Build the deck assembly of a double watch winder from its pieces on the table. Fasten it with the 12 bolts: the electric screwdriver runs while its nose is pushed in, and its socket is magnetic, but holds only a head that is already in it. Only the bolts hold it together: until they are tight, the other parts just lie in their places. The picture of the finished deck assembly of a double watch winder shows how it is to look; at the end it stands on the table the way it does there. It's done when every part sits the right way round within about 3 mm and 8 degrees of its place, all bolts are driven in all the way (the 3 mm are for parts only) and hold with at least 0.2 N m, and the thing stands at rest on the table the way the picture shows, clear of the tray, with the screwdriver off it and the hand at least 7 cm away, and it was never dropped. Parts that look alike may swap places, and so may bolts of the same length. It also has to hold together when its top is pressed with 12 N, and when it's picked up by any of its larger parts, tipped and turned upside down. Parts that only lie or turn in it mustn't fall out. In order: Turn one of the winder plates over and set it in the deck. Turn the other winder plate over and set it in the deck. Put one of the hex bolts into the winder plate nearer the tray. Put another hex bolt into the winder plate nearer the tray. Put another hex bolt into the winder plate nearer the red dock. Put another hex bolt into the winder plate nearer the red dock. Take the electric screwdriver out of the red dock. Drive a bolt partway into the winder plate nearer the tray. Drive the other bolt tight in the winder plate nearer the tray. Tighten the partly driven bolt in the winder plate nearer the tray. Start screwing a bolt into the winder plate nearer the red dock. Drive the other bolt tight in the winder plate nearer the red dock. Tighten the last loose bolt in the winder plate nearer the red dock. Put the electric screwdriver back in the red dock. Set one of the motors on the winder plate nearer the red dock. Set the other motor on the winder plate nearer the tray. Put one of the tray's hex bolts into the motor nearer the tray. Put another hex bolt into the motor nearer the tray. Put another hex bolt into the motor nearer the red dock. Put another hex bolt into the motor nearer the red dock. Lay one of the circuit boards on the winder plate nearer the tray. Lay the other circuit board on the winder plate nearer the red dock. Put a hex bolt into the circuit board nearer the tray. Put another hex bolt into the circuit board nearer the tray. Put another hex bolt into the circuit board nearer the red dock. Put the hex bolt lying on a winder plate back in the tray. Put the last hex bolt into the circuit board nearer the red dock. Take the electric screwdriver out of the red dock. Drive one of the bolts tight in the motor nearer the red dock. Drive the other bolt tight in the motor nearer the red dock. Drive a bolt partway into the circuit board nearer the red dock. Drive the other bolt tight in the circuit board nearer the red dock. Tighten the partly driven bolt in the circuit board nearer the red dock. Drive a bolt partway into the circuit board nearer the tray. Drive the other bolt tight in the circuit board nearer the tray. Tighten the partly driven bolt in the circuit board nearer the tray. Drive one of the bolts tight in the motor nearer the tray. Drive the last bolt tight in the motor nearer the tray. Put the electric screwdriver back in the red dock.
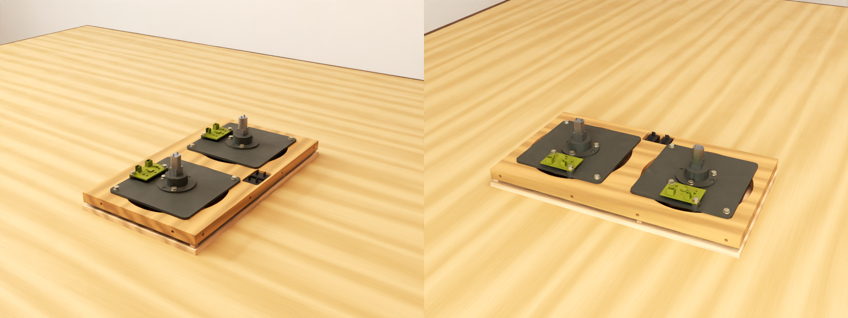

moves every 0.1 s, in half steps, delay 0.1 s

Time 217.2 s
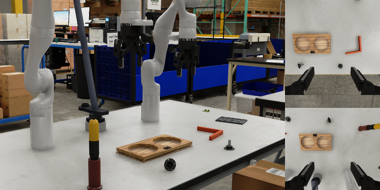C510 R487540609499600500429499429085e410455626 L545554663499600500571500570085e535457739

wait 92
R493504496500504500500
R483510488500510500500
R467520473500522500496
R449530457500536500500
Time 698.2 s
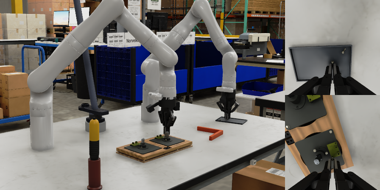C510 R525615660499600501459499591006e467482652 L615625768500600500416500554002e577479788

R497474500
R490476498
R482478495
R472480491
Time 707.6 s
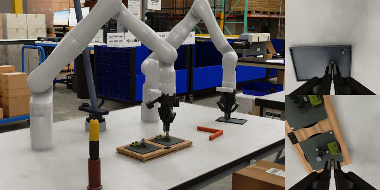C510 R524610660500600501459499591006e464479650 L616625768500600500416500554002e577479788

R466486490
R464488490
R471490492
R480492494
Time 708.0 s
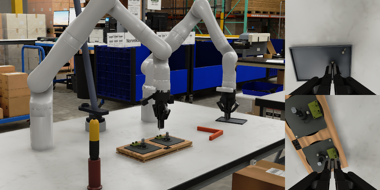C510 R517607658500600501459499591006e458474649 L616625768500600500416500554002e577479788

R489496497
L499504501
hold
hold
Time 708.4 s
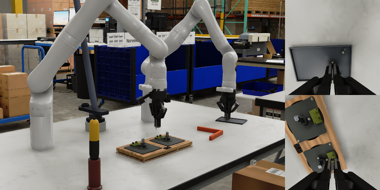C510 R515606657500600501459499591006e457473649 L616625768500600499416501555002e577479788

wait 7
R501500501
R507502502
R517504503
R529508508
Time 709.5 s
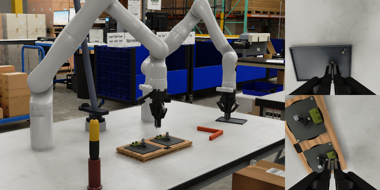C510 R516607658500600501459499591006e458474649 L616625768500600499416501555002e577479788

R535512511
R535518511
R531522507
R520524504
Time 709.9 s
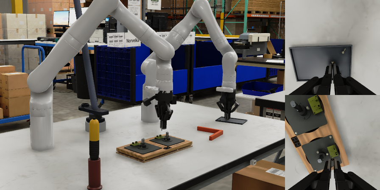C510 R524610660499600501459499591006e465480650 L616625768500600499416501555002e577479788

R508524503e514514512
R503518503
R501512501
R500508500
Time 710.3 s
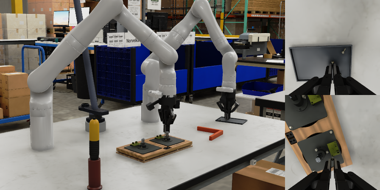C510 R525614660499600501459499591006e467482652 L616625768500600499416501555002e577479788

R500504500
R500504500
hold
R500502500
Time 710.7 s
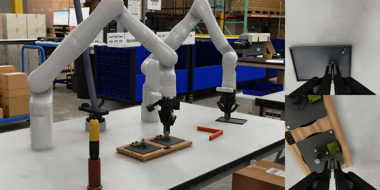C510 R526615660499600501459499591006e467482652 L616625768500600499416501555002e577479788

R500502500
hold
R500504500
hold
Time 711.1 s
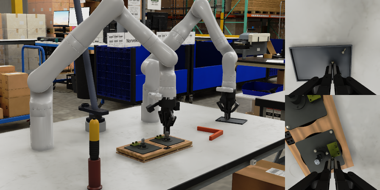C510 R525616660499600501459499591006e467482652 L616625768500600499416501555002e577479788

hold
hold
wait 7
R499500501
R499498501
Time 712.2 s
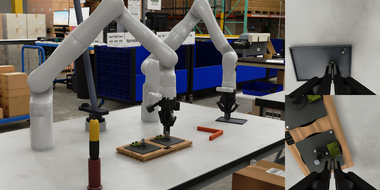C510 R525616660499600501459499591006e467482652 L616625768500600499416501555002e577479788

R499496501
hold
hold
hold
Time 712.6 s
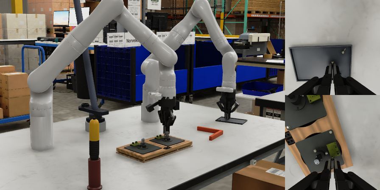C510 R525615660500600501459499591006e467482652 L616625768500600499416501555002e577479788

R500502500
R500504500
R500504500
R500502500
R500504500
hold
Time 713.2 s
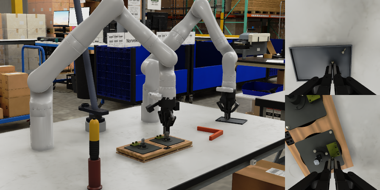C510 R525616660499600501459499591006e467482652 L616625768500600499416501555002e577479788

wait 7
R501502501
R501498501
R503498500
R504496499
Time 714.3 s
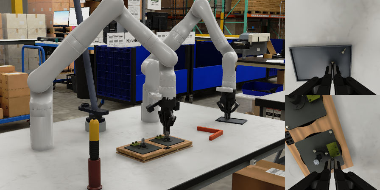C510 R525616661499600501459499591006e467482652 L616625768500600499416500555002e577479788

hold
hold
R500502500
R500504500
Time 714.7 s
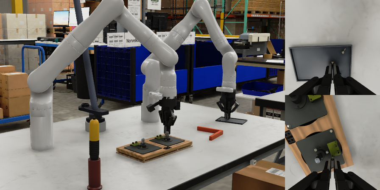C510 R526615660500600501459499591006e467482652 L616625768500600499416501555002e577479788

hold
R499502501
R497502500
hold
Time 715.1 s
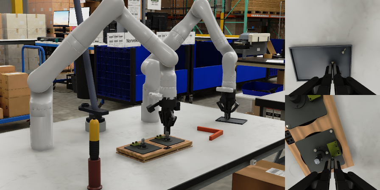C510 R526616660500600501459499591006e468483652 L616625768500600499416500555002e577479788

R500502500
hold
hold
hold
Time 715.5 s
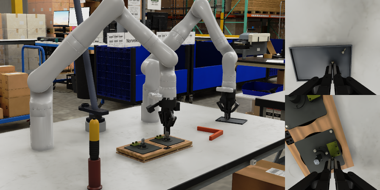C510 R526616660499600501459499591006e468483652 L616625768500600499416501555002e577479788

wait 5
R500500503
R498502504
hold
R499504501
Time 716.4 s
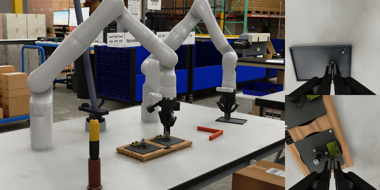C510 R526616661500600501459499591006e468483652 L616625768500600499416500555002e577479788

R499506501
R499508501
R497510500
R497512500
hold
R499512501
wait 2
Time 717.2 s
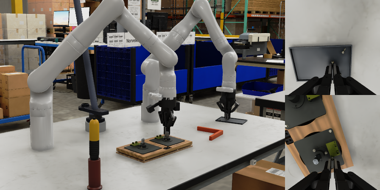C510 R526616661500600501459499591006e468483652 L616625768500600499416501554002e577479788

R496512501
hold
R497512500
hold
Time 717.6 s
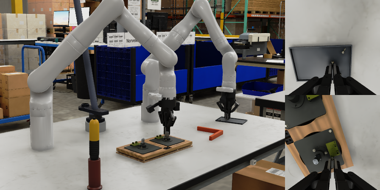C510 R526616661500600501459499591006e468483652 L616625768500600499416501555002e577479788

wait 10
R497508500 L500498500
R497506500 L499492499
R497494500 L503476494
R497478500 L510460490
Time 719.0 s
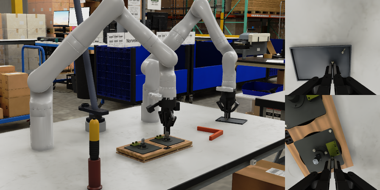C510 R525616661499600501459499591006e468483652 L615623767500600499416500554002e575478787

R500458500 L525456480
R501446499 L535468467
R500458500 L532496467
R501472501 L522524480
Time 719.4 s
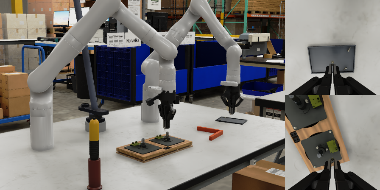C510 R526606661500600501459499591006e463478651 L622616762500600500416500554002e575477785

R499488501 L509538492
L504534496
L501524499
L499516501
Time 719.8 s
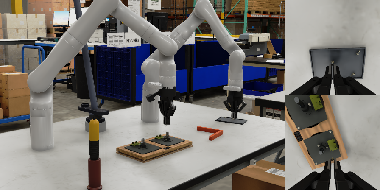C510 R525605661500600501459499591006e462478652 L623623761500600500416500554002e581481784

L500508503
L499506501
hold
hold
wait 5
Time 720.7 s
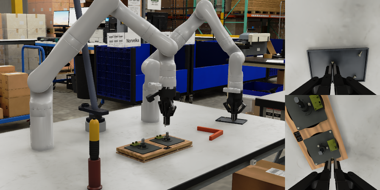C510 R525605661499600501459499591006e462478652 L623624761500600500416500554002e581482784

L500500500500500500514
L500500500500500500503
R503500500501504499500
R507498504504516499500 L501494499
R515496510509534497500 L501482499
R525492518516554496500 L499466499
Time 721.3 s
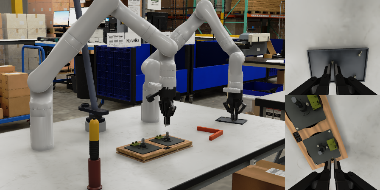C510 R526604662500600503467497594006e462478651 L623624761500600500416500554008e580481784

R532490522520568495500 L489460494497498503500
R536488524524576497500 L475460479493498504500
R536486527527578500500 L460464463490500507503
R536488527528578501500 L451466450488500508500
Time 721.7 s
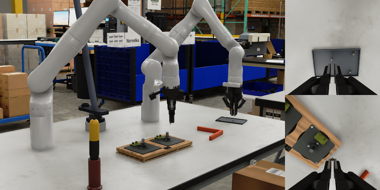C510 R533602667508598516518482597006e463478650 L619615758498600496416501554008e574476785

R536488527530578505500 L445470444484498509505
R534488528532578508500 L441472440483498511500
R536486530535578511500 L441474443483500511500
R536486527538576514500 L441472440483500511500
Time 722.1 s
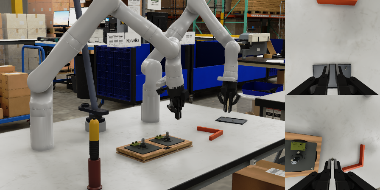C510 R540600673517594531569466564006e463478649 L607609745492599485415501553013e568473787

R536486527538574517500 L441472440483498511500
R537486525539572521500 L441470437483498511503
R537488528542570524500 L441470440483498511500
R537490525543570526500e514514492 L443472439483500511500
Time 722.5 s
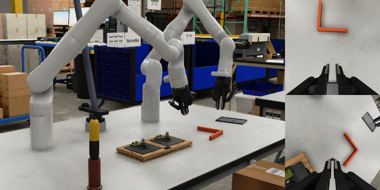C510 R548597679525586544595468508006e466481646 L595602732485595474415501552016e564470789

R536488527544568527500 L440470436483500511500
R533488527541562527500 L436468431481498512500
R525492518532544520500 L435468430481498512500
R512496510519524512500 L434468433481500512505
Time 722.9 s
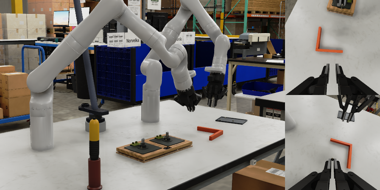C510 R556594685533577555590493456006e469484645 L581596718478590462414501551016e561469790

R504498504508510506500 L437470433481500512500
L442476434483498511500
L448490439486498508496
L459502448490500507500
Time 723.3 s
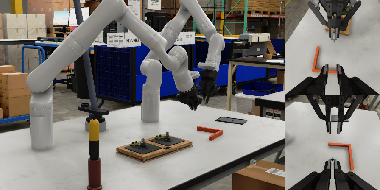C510 R557594686534575557586499449006e469484645 L567590702472582451414500550021e562470791

L472510461
L484514471
L491512481
L496506490
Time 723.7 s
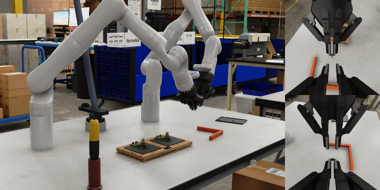C510 R557594686534575557586499449006e469484645 L563592696470581449414500551018e567472788

L499502496
hold
hold
hold
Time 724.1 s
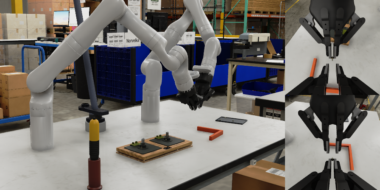C510 R557594686534575557586499450006e469484644 L562593695470581449414500551018e567472787

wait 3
L499502499
L499502496
L496504493
L496506490499498499500
L493506490
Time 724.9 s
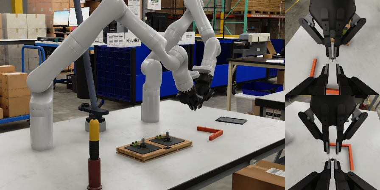C510 R557594686534575557586499450006e469484645 L562593694470581449414500551018e568472786

L495504491
L496502493
L497500494
L499500496
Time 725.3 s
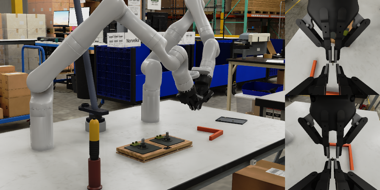C510 R557594686534575557586499450006e469484645 L561594692471581449413500550018e569473785

L500500497
hold
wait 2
L499500499499500501482
hold
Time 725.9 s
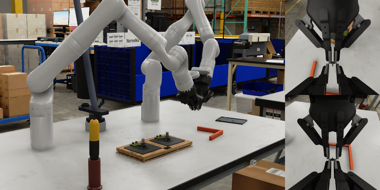C510 R557594685534575557586499449006e469484644 L561594692471581449413501550018e570473785

hold
hold
hold
hold
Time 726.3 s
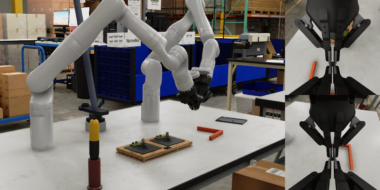C510 R557594685534575557586499449006e469484644 L560594692470580448413500550002e570473785

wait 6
R500502503500500500514
R500502503500500500505
hold
hold
hold
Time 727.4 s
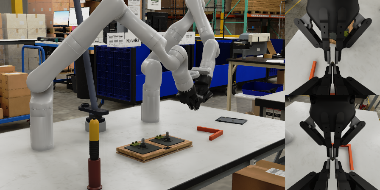C510 R557594686534575557586499449011e469484644 L560594692470580448413500550002e570473785

R500500500
R499498499
R497494497
R497492494
R499490493 L501500501
R499492493
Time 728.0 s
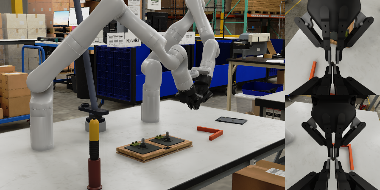C510 R556592685534575557586499450011e468483644 L560594692470580448413500550002e570473785

R499494496
hold
hold
hold
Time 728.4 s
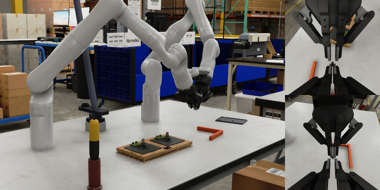C510 R556592684534575557586499449011e468483644 L560594692470580448413500550002e570473785

hold
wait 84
R499498499
R499496496
R492490488499502501500
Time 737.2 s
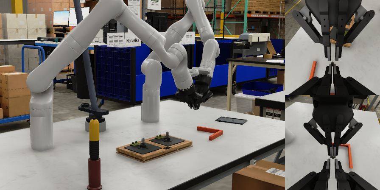C510 R556591684534575557586499449011e468482644 L560594692470580448413500550002e570473785

R482484478497502503500
R464490473490504510500
R445508467478508520504
R435520471472512526500
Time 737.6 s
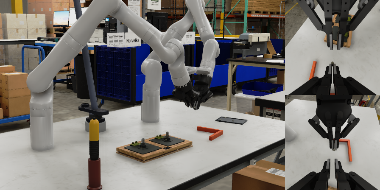C510 R548590678530581550584502446012e462478647 L561594692470580448413500550002e570473785

R433526469468514527500
R430532466464514528500
R428532466462514527500
R426532462461516528500
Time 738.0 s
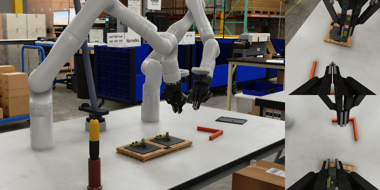C510 R533596671517595526578503437015e457475661 L560594692470580448413500550002e570473785

R429532462462516527500
R435536468464514523503
R454536477474510516503
R475530488486504508503
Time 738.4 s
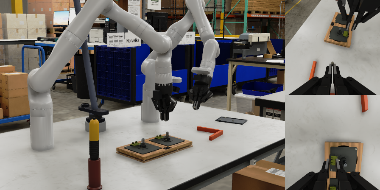C510 R520603664503600502570500429018e456477674 L561594692470580448413500550002e570473785

R490522493493502504495
R496514498
R499506501
hold
